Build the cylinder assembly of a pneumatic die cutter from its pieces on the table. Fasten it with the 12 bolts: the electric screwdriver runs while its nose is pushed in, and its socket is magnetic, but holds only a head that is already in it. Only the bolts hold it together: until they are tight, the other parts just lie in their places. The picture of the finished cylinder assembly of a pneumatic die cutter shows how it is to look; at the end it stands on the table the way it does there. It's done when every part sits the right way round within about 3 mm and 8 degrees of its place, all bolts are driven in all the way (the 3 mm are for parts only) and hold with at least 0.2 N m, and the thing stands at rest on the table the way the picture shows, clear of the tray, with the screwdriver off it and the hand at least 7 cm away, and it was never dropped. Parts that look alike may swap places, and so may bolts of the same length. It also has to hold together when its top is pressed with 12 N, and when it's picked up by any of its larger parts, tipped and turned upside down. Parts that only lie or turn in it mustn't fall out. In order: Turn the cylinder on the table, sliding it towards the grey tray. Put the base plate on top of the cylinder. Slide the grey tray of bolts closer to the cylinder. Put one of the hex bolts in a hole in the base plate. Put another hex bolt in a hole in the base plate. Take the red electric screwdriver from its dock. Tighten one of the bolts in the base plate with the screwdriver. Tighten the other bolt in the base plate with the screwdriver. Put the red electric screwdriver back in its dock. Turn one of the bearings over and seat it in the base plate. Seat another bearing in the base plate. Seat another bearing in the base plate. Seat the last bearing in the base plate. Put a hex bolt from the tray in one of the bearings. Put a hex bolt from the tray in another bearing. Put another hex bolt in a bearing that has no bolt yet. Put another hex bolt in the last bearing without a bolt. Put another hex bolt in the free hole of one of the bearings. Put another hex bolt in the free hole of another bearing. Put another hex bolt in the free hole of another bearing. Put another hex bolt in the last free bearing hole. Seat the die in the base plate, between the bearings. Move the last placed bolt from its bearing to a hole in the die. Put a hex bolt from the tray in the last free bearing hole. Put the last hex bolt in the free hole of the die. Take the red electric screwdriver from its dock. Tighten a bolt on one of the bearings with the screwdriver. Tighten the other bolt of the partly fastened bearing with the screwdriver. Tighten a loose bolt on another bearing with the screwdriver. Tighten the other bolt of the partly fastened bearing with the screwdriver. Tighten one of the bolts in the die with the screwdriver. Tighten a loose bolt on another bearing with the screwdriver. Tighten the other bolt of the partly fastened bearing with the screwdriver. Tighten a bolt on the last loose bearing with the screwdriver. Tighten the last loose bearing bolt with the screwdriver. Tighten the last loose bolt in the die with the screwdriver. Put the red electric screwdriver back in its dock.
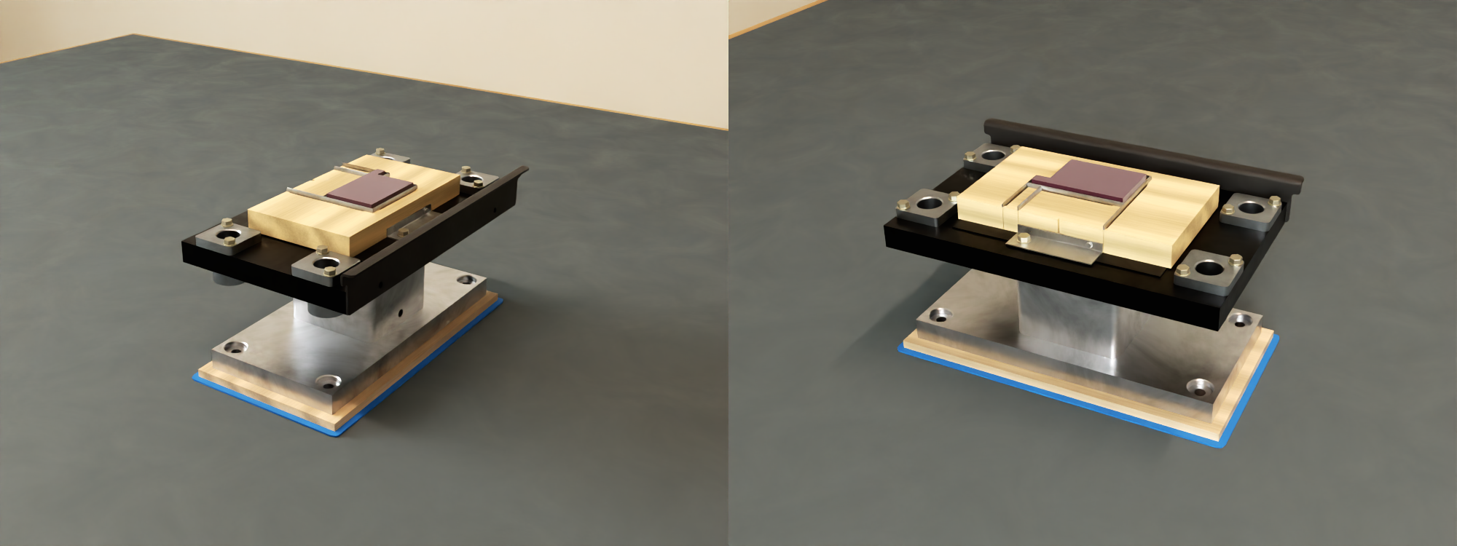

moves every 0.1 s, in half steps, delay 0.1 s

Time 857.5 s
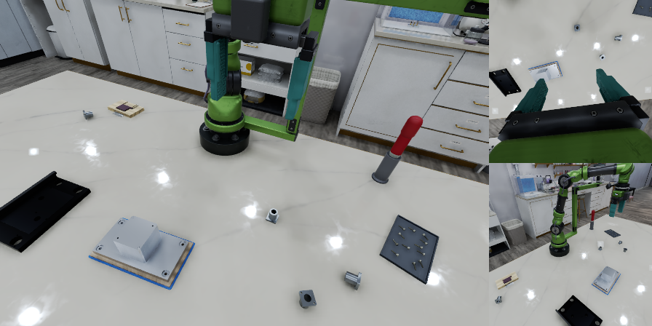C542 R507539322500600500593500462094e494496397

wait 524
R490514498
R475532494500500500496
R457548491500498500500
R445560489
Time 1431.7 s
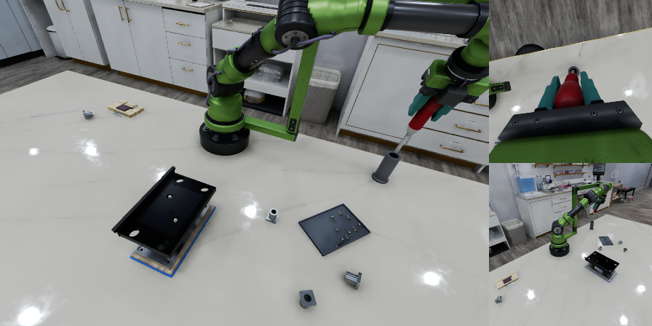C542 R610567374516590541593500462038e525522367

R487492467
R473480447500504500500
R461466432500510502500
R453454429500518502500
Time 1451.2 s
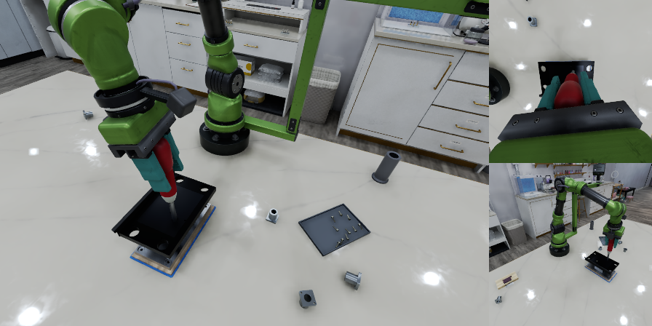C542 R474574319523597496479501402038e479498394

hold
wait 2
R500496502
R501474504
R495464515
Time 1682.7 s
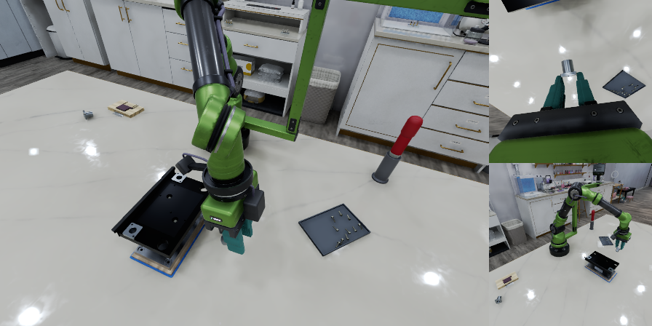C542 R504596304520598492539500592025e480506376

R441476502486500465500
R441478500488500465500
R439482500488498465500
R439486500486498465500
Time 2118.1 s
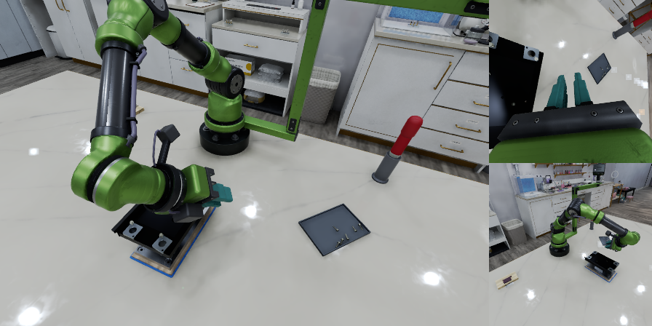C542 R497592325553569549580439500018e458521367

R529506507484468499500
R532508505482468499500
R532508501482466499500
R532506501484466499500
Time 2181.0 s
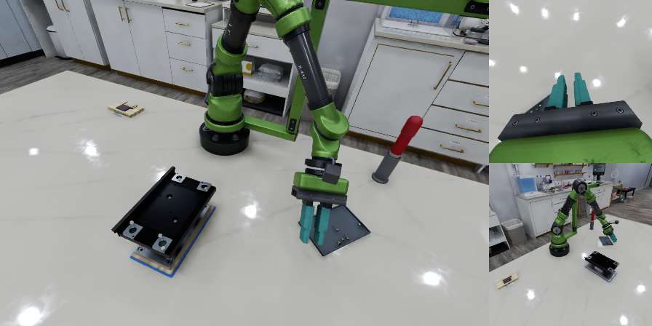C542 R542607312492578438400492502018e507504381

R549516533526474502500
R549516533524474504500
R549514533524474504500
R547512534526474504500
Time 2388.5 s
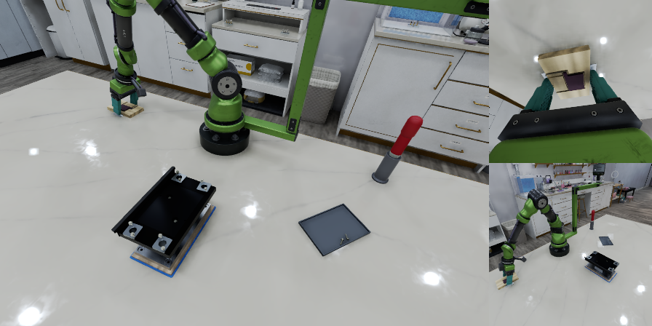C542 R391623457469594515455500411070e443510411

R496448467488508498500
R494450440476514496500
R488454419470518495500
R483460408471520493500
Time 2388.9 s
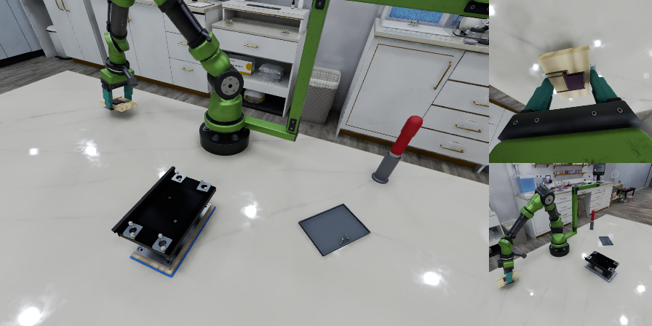C542 R390613450471595508450492414070e448507404

R489466401473520489500e519498459
R495472398478520488500
R501474397480520484500
R506474395483520483500
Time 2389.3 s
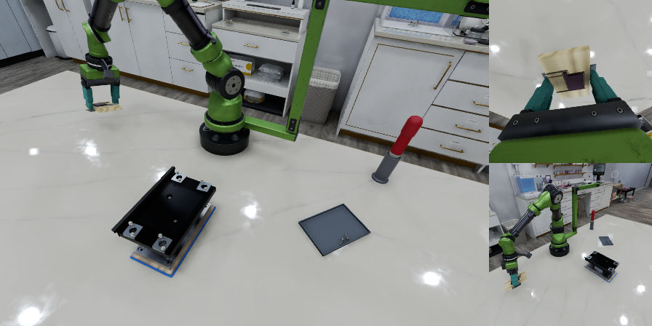C542 R388606429478597493437481425070e453506396

R511476398487520483500
R517478399491520484500
R522482404493518483500
R530486408497518483500
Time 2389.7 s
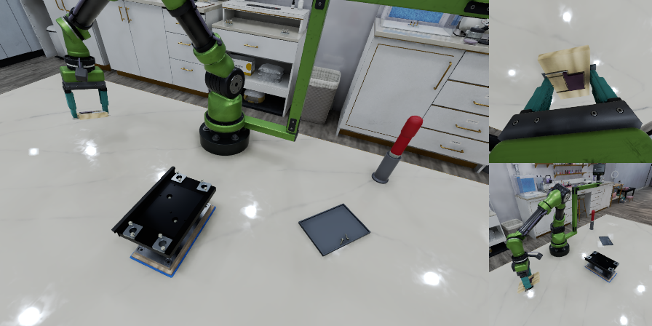C542 R391600403490598486422483439070e459506388

R535486404499518484500
R535486401501518484500
R539486403503518484500e533512459
R542488408503518484500
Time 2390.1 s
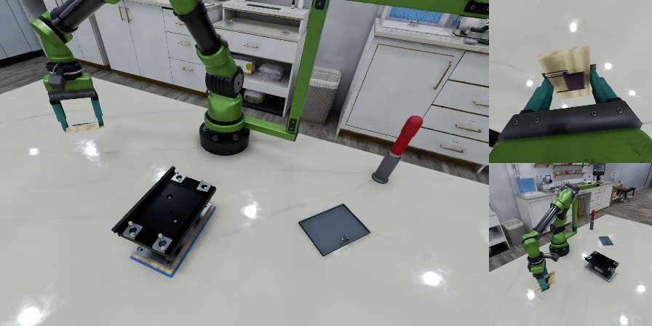C542 R398597383501599487413494451070e467507380

R548490411504518487500
R554492410506518487500
R557492416508518487500
R560494425510520488500
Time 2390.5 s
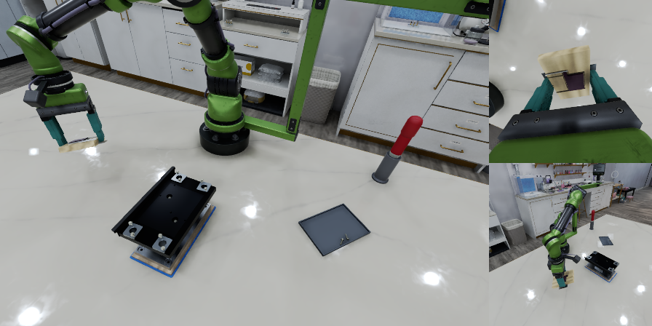C542 R409595363509599490407505463070e475509372

R565494426512520490500
R571492427514520490500e554520469
R575490432515522493500
R577490440519524495500
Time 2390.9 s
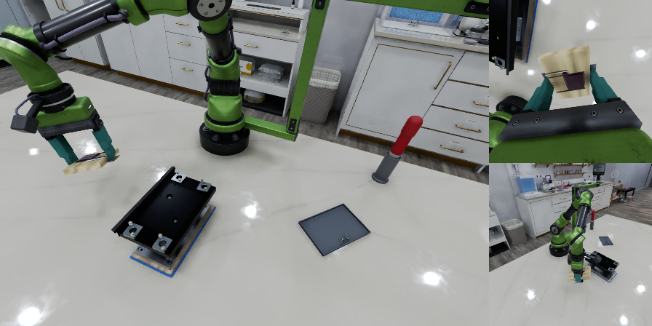C542 R424593347516599498403515479070e486512366

R582492445521524495500
R586498448521526497500
R585500454522526502500
R584500460522526504500
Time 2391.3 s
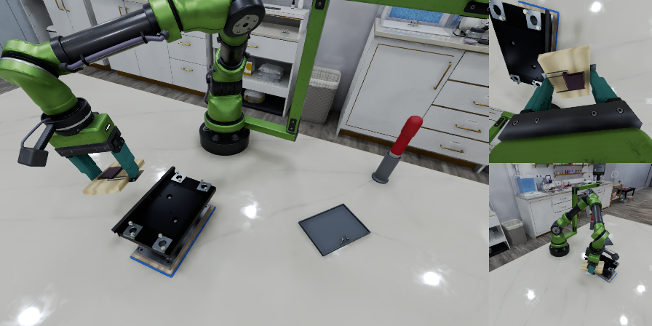C542 R442592335518598511402518501070e499517362

R579502467521528506500
R571504476523528510500
R568504481522526512500
R567508485520524512500
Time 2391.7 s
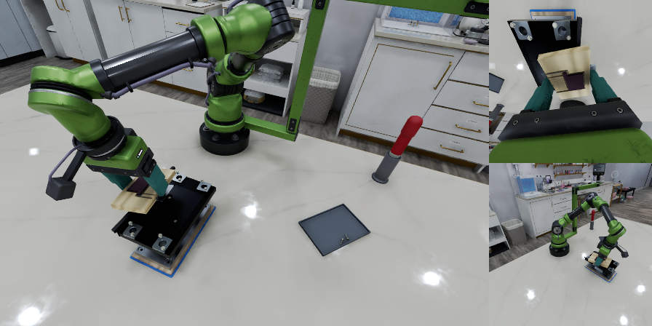C542 R459592328515596524403510523070e512523359

R552518491515520509500
R536528494511514506500
R519528497
R506524499502502500500
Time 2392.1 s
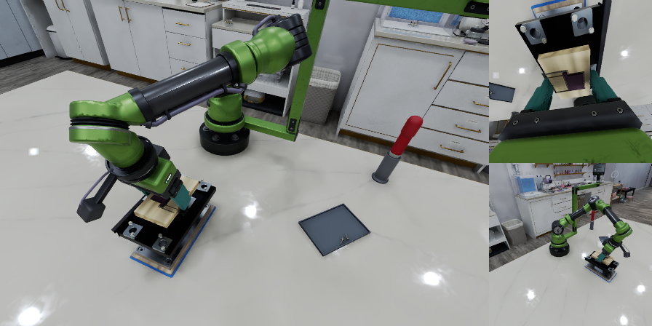C542 R469596327513594532407501536070e520530358

R500516500
R498510500
R498506500
R498502500
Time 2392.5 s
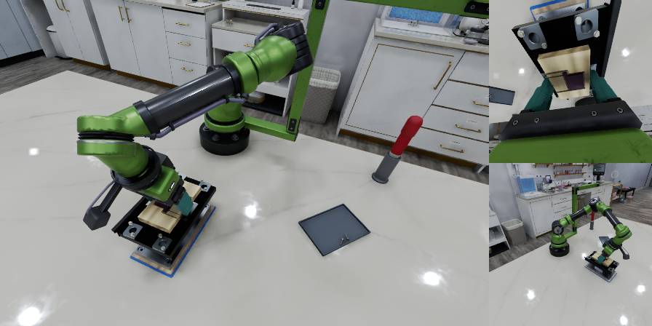C542 R470600326513594532407500537070e521532357

R498500500
hold
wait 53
R498502498500500502500
R498504498
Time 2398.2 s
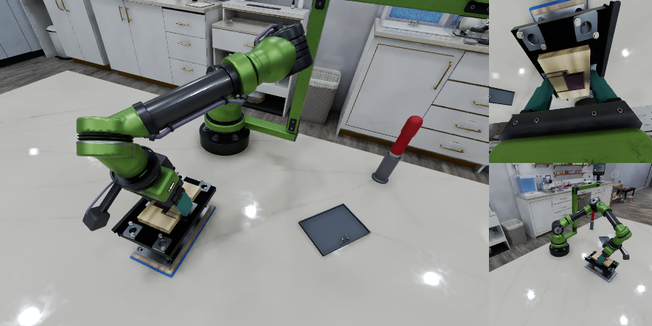C542 R469600326513594532407500537070e521532356

R500504498
hold
R500502500
R500504500
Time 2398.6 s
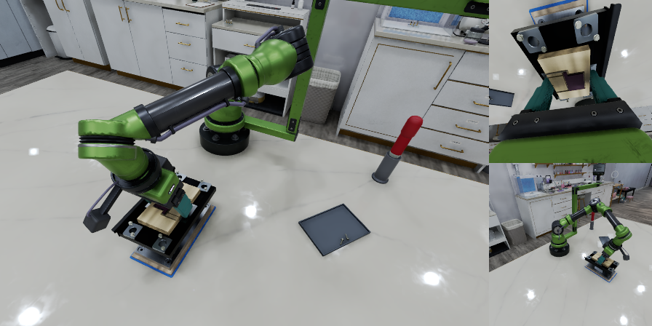C542 R469601326512594532407500537070e521533356

R498506500
R498504500
R500504500
R500506500
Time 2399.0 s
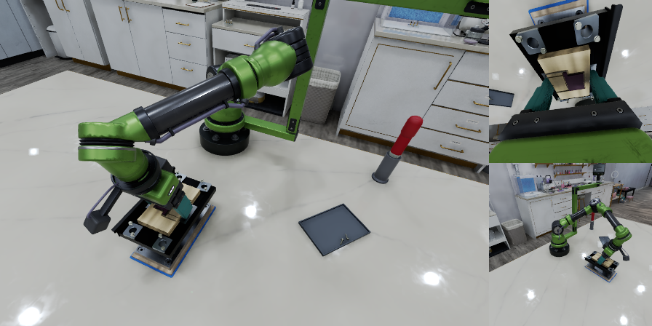C542 R469602326513594532407500537070e521534356

hold
hold
R500500500500500500500
hold
hold
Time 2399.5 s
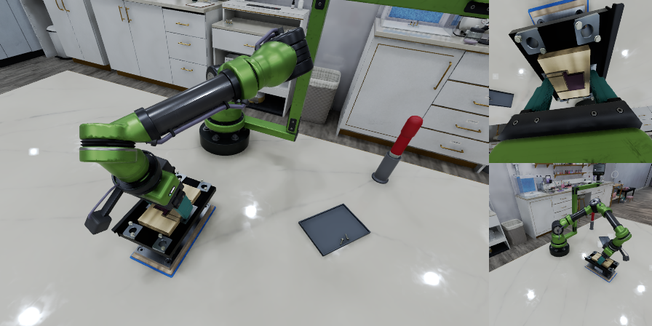C542 R469602326512594532407500537070e522534356

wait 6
R498500498500500500514
R498500498500500500508
hold
hold
hold
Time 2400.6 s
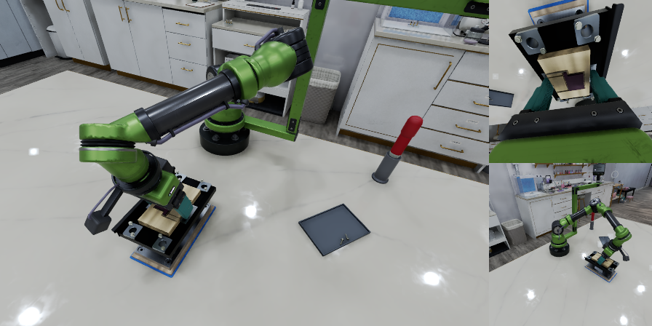C542 R469602326512594532407500537078e521534356

hold
hold
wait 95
R500492500
R500470502
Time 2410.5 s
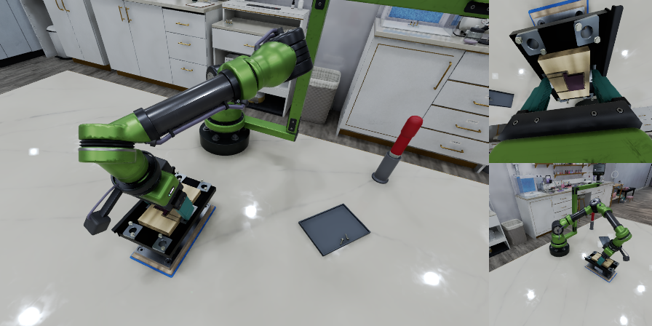C542 R469602326512594532407500537078e521534356

R498454500500496500500
R494456497502484502500
R489468494504474503500
R488484490504468501500
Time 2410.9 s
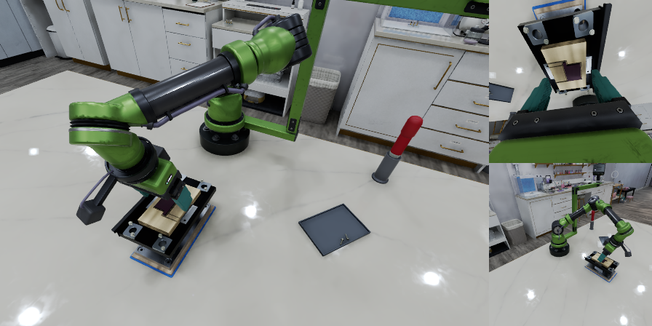C542 R468594326510594533405499532078e520529358

R488494490504466501460
R488500490504464501460
R486502487504464503460
R486502487504464503500
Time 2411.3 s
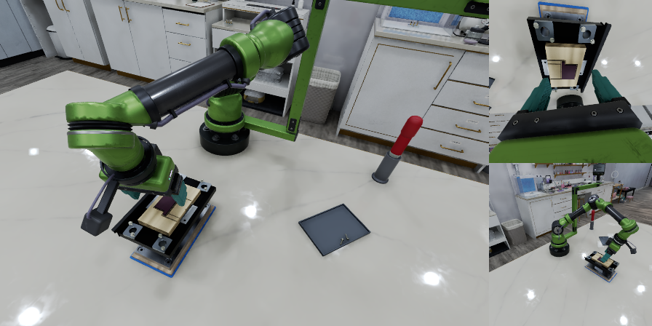C542 R466592324502593537401497511078e518528358

R488502488504464501460
R488500488504464503469
R488500488504466503500
R488500488504466501500
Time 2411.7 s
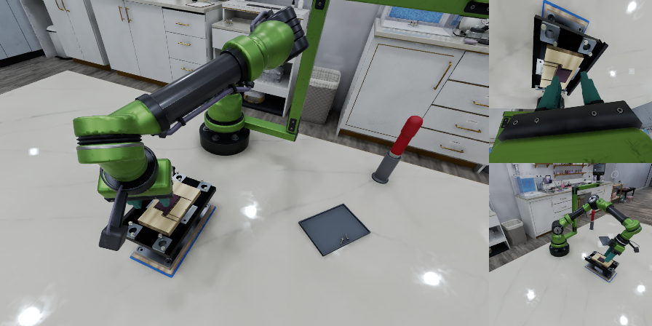C542 R463592321488592539402496479038e518528358

R486500485504464501500
R486500485504464503500
R486500485504464503500
R486500485504464503500
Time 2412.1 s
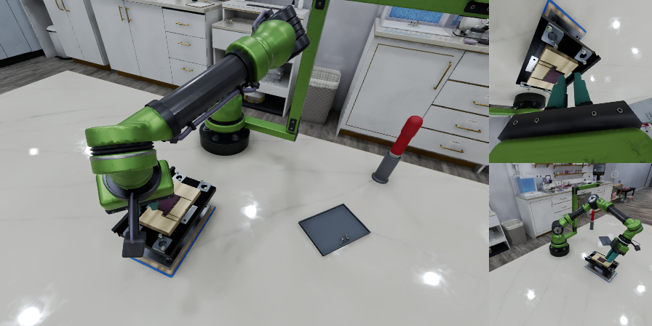C542 R460592318477590537411496454017e518527359

R489500484504464503500
R488502486504464501500
R488502486504464501500
R489500484504466503500
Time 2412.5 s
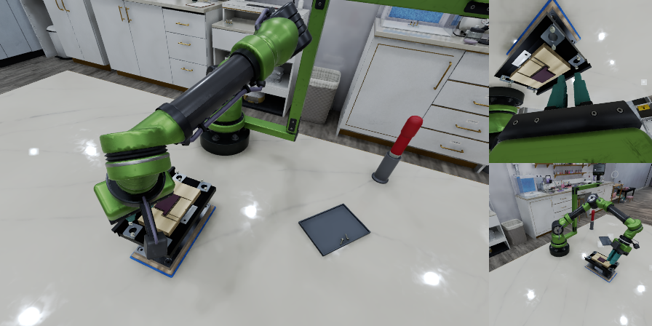C542 R457593315466589532427497432017e519526360

R489500484504466503500
R486500485504464503500
R488502486504466503500
R492504486504472501500
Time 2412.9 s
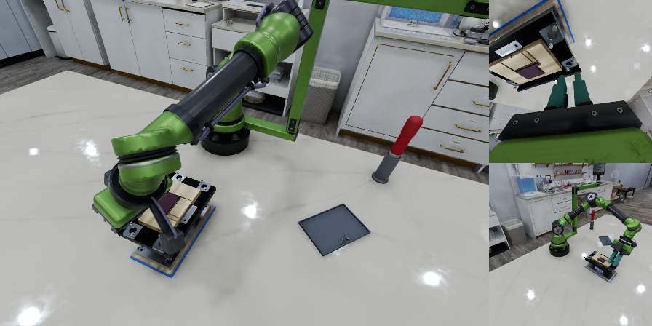C542 R455593312459587525445498417017e520525361

R493506491502478500500
R497514495500488500500
R500518498500496500500
R500514500
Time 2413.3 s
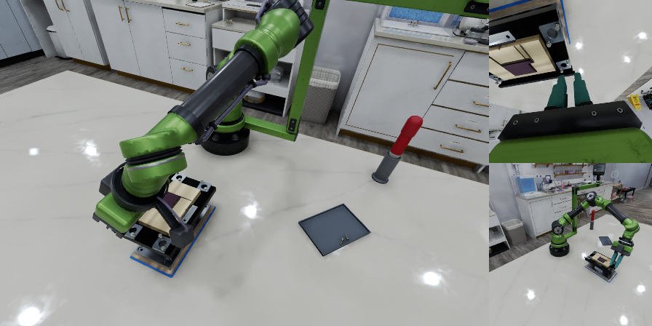C542 R453594309454587518462499407017e520524362

hold
R500502500500500500500
R500502500
hold
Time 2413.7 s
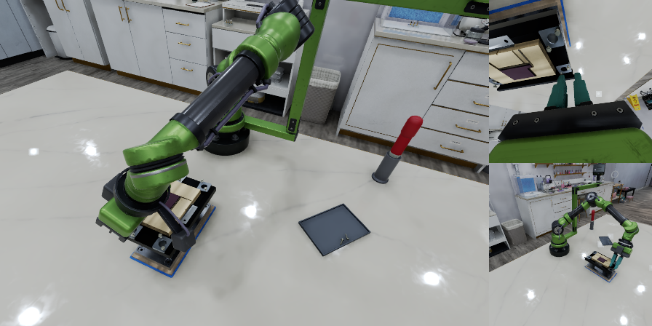C542 R453596309453587518463500407017e520524362

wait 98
R500500500500500500493
R500508500498500498500
R500516500497500493500
R498516500
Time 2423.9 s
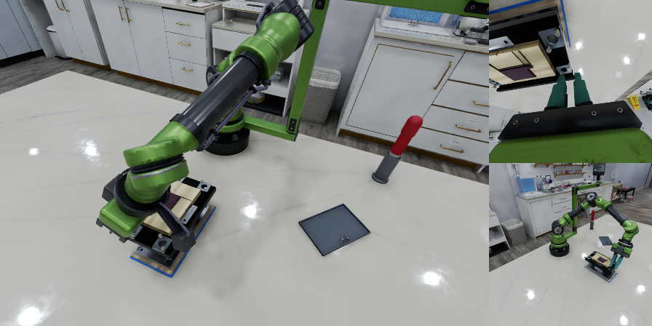C542 R453597309454587518463500407013e520524362

R500512500
R500510500
hold
R500502500
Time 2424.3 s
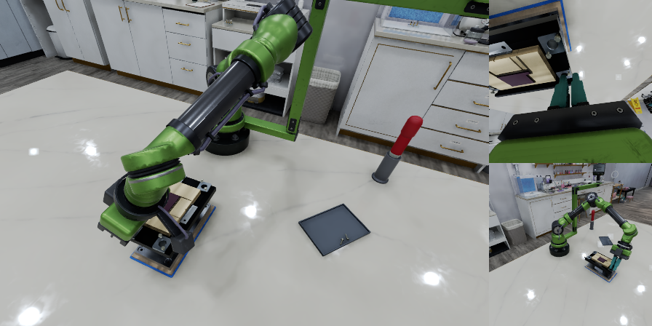C542 R453600309456588517463500407010e519525361

R502500500500500500490
hold
R500500502
Re504504499
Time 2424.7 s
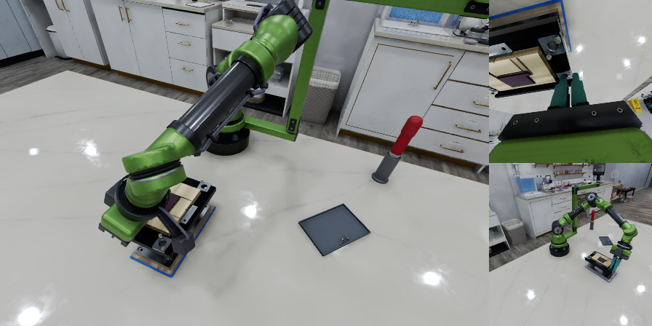C542 R453600309456588517463500407010e519525361

hold
R500500500
hold
hold
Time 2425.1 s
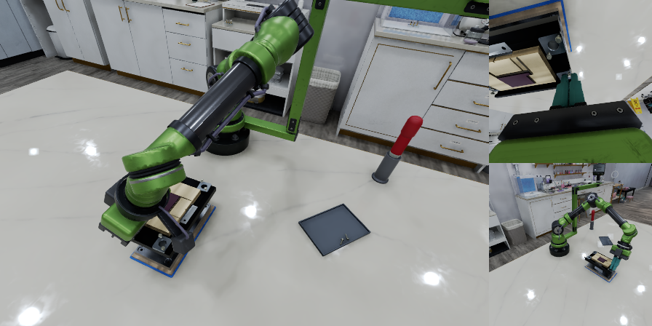C542 R453600309456588517463500407005e520525361

hold
hold
hold
hold
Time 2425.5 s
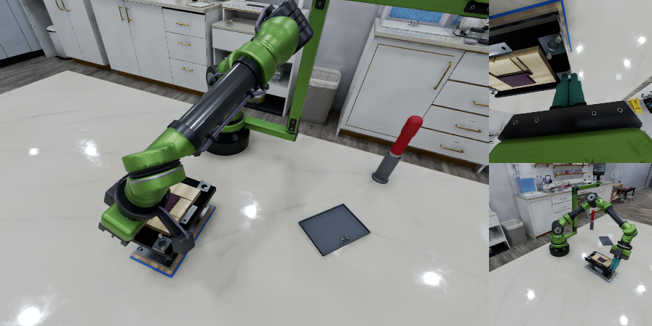C542 R453600309456588517463500407005e520525361

hold
hold
hold
hold
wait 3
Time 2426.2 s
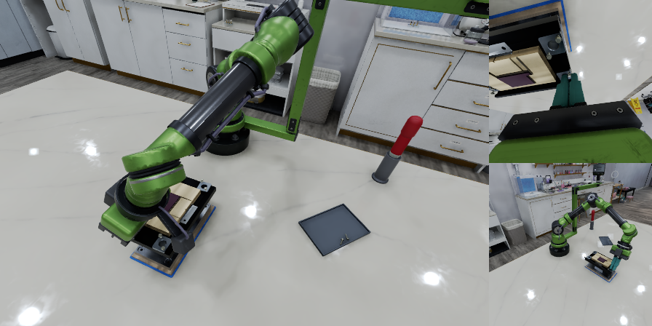C542 R453600309456588517463500407005e520525361

hold
hold
hold
hold
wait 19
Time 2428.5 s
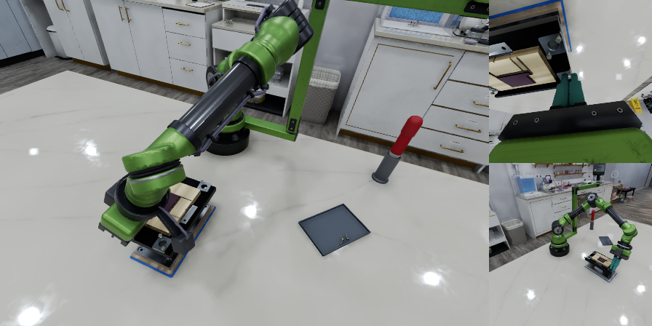C542 R453600309456588517463500407005e520525361

hold
hold
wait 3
R500498500
R498496500
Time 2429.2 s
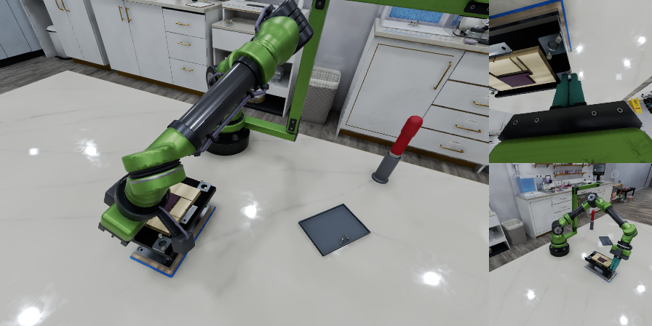C542 R453600309456588517463500407005e520525361

R498494500
R498494500
hold
hold
